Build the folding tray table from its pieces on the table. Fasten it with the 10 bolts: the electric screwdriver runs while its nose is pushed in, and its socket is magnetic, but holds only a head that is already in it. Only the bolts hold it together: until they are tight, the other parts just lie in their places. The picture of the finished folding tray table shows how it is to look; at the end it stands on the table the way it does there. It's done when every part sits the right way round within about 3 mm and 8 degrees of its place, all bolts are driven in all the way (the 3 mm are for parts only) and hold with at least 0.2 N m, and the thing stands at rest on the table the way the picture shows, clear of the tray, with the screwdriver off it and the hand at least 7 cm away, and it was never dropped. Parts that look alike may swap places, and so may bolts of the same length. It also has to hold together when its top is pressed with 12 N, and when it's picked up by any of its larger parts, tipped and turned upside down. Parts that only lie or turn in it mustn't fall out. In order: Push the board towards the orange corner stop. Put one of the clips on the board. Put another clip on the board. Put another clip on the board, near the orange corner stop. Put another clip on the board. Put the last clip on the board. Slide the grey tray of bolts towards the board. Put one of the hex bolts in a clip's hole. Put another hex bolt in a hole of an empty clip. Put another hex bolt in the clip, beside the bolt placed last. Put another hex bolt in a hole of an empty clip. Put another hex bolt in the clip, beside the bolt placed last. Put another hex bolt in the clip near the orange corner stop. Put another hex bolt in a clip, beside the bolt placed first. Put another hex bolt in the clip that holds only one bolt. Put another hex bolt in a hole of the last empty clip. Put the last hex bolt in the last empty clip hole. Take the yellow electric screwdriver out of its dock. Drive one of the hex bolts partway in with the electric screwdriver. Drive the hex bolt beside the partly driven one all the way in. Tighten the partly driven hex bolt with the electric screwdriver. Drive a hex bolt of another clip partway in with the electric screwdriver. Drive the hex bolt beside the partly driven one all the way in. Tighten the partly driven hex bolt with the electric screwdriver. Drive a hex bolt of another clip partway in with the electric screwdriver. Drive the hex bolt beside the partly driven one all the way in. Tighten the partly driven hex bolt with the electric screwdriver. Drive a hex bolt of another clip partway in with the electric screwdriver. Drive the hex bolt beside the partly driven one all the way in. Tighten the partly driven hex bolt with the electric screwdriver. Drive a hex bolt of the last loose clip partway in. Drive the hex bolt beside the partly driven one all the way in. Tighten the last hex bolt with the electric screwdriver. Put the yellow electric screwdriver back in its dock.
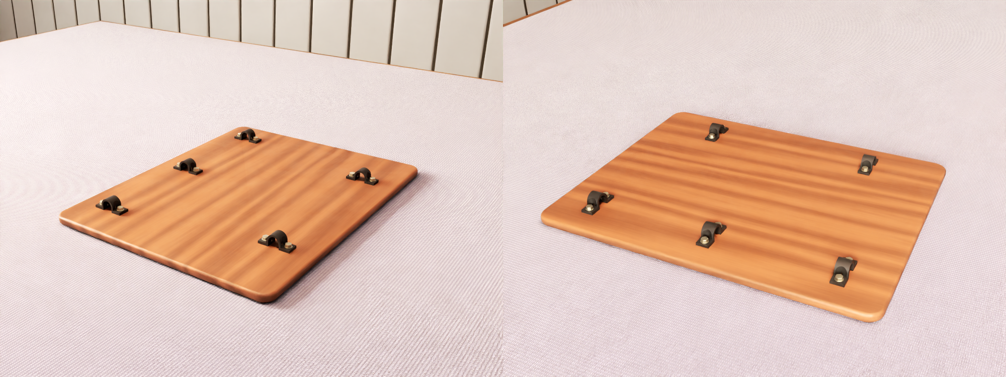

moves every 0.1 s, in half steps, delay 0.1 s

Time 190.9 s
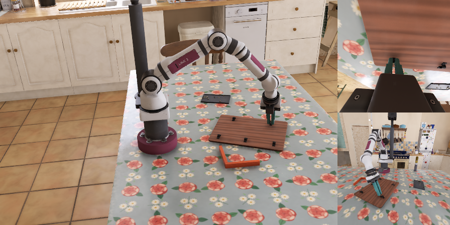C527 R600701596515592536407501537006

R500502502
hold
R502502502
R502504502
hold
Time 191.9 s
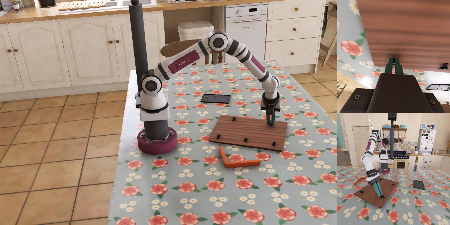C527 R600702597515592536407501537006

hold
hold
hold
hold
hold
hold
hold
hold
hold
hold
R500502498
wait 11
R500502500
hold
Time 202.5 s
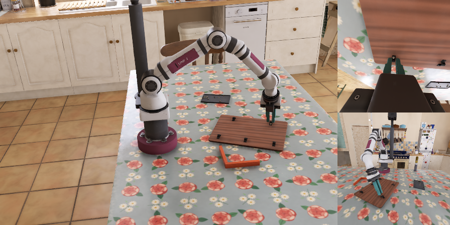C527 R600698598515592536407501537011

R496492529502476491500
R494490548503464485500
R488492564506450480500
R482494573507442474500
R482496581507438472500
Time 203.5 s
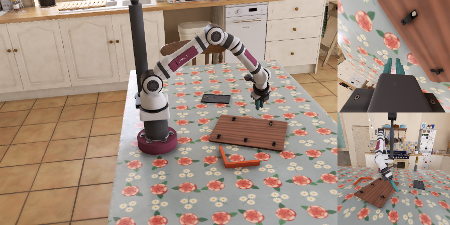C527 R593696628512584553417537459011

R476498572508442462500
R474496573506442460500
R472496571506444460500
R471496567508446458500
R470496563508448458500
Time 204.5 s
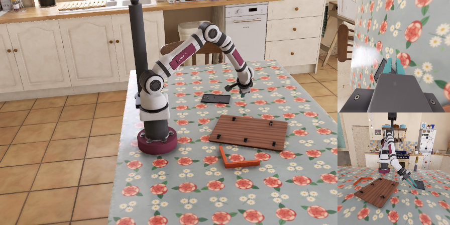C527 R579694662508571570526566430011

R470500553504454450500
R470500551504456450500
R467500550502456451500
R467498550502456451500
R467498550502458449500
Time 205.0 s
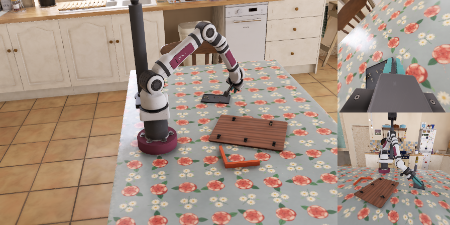C527 R570694676508565575576545454011

R468498545502460449500
R471498537501464455500
R475500528501472463500
R481500518501480473500
R490498510501486484500
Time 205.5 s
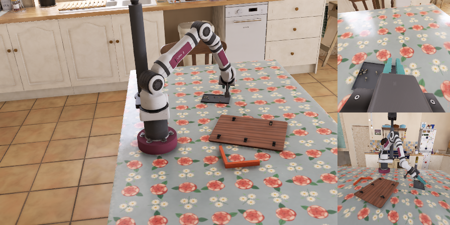C527 R562694687508561579599505486011

R495498505
R498500502502498498500
hold
hold
hold
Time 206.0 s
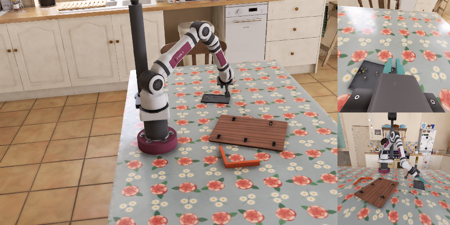C527 R561694688508560579600500490011

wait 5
R500504498
R499510496
R499512494
R499512496
R499512496
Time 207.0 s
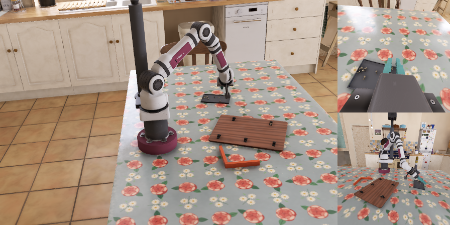C527 R561695687508560579600500490011

R499512496
R499510496
R499510496
R499512496
R499512496
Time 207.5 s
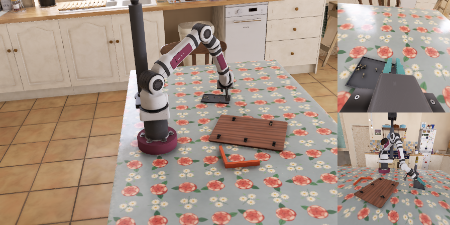C527 R561698686508560579600500490011

R500512498
R500510498
R500512498
R500514498
R500512498
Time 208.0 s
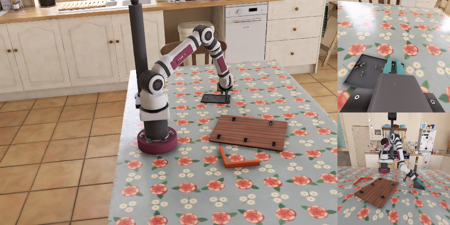C527 R561701686508560579600500490011

R500510498
R500508500
R500508500
R498506500
R498506500
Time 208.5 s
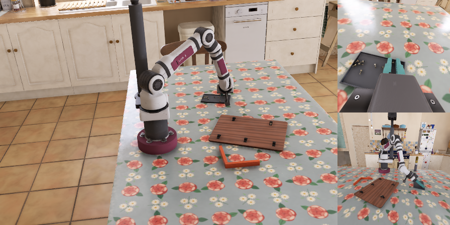C527 R560704685507560579600500490011

R498508500
R500500500
hold
hold
hold
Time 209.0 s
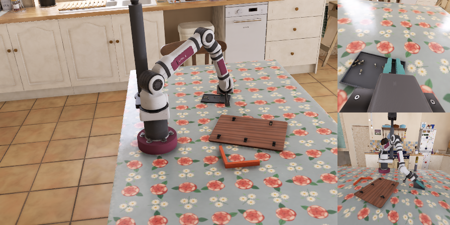C527 R560704685508560580600500490011

hold
hold
hold
hold
hold
R500500500500500500489
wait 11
R500494498
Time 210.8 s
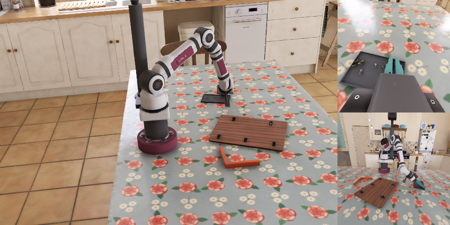C527 R560704685508560579600500490006

R500486498
R501476496498500500500
R503470493494500501500
R502470481488502502500
R502470471484502503500
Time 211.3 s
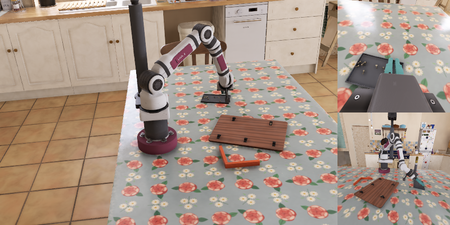C527 R561699684508562578599500490006

R506476458476504505500
R512484447471504506500
R515490444468506504500
R514496446470506504500
R512498451470506504500
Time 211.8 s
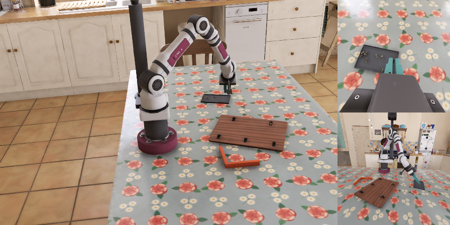C527 R563694672508578562599501485006

R512498451472506504500
R512498451472506504500
R508498449473506506500
R506500448471506506500
R505502444469506506500
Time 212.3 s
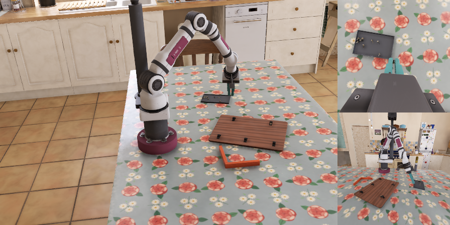C527 R566693660508591542598501480006

R504504438465506507500
R502504432461508510500
R498508421454508514500
R494512411448510515500
R492514402442512516500
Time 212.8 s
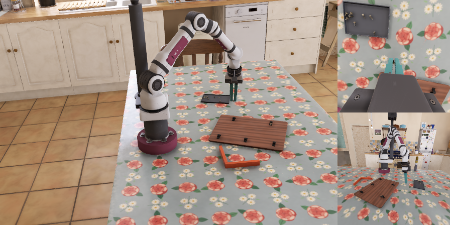C527 R566694642501600510597502474006

R490518400440512516500
R489518415446512513500
R489518437457510509500
R492520461473506506500
R494520481487502505500
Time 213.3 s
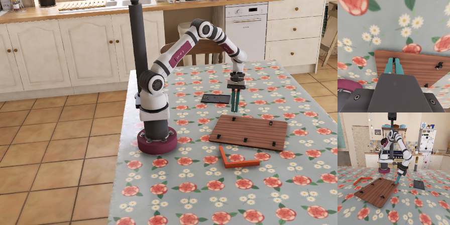C527 R564698622488594468593499464006

R496516493
R500510498498500500500
hold
R500502500
hold
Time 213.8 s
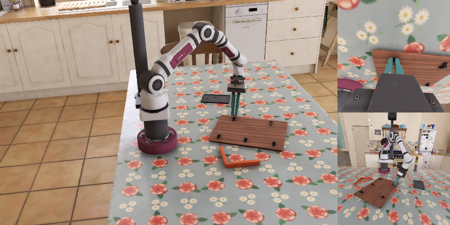C527 R563701620487592464593499464006

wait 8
R500502500
hold
R502502500
hold
R502502500
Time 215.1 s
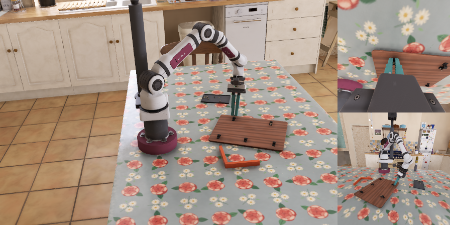C527 R564702620487592464593499464006

hold
R502502498
hold
R500502500
hold
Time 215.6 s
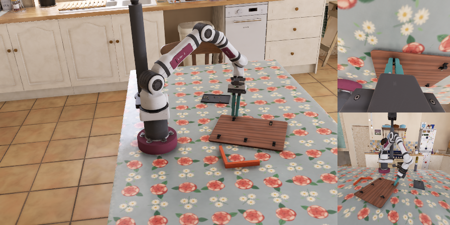C527 R564702620487592464593499464006

hold
hold
hold
hold
hold
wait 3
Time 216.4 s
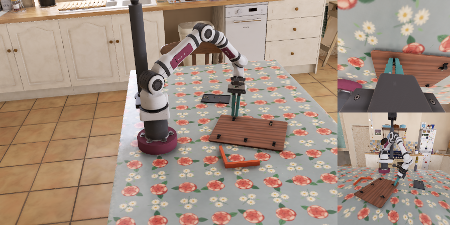C527 R564702620487592464593499464006

hold
R502502500
hold
hold
hold
R500502500
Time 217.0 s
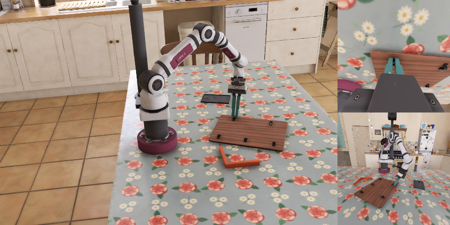C527 R564703620487592464593499464006

hold
hold
hold
hold
hold
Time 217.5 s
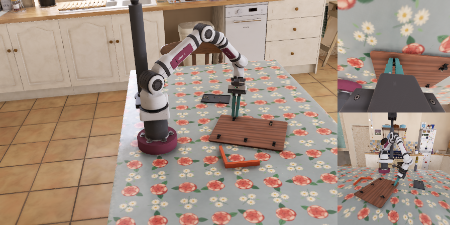C527 R564703620487592464593499464006

hold
hold
hold
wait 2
R500502500
hold
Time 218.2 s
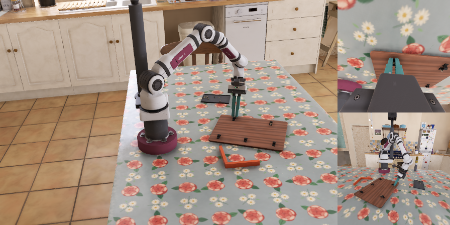C527 R564703620487592464593499464006

R500502502
R500502502
hold
R500502500
R500504500
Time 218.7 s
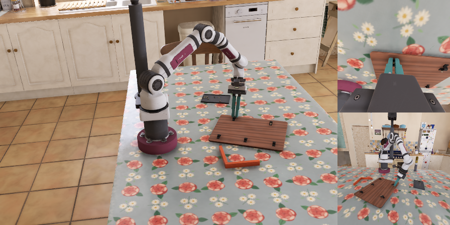C527 R564703620487592464593499464006

hold
hold
hold
R500502500
hold
hold
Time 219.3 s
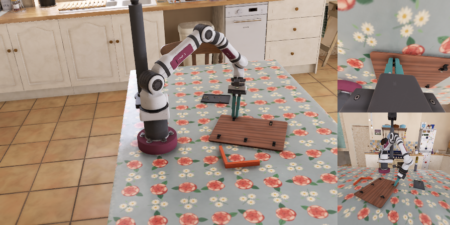C527 R564703620487592464593499464006

hold
hold
hold
hold
hold
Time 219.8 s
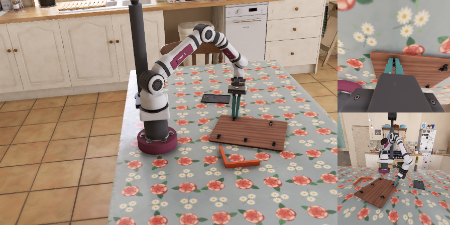C527 R564703620487592464593499464006

hold
hold
R500500498
hold
R500498500500500500514
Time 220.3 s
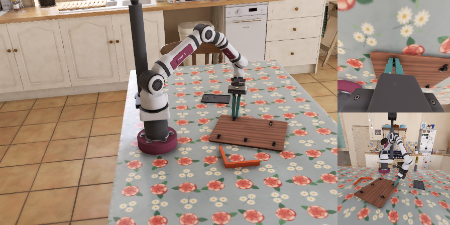C527 R564703620487592464593499464006

R500498500500500500505
hold
hold
R500498500
R500496500
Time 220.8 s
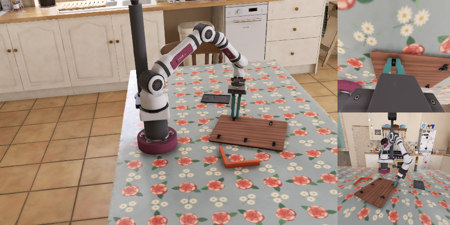C527 R564703620487592464593499464011

R500492500
R500486500
R500482500
R500482500
R500486500
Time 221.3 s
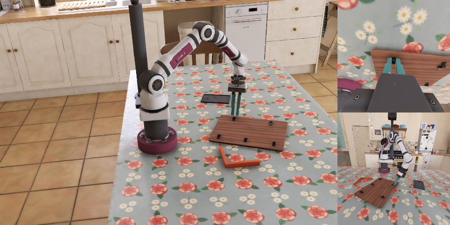C527 R564700620487593464593499464011

R500492500
hold
hold
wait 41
R499498504500504500500
R500494508502508500500
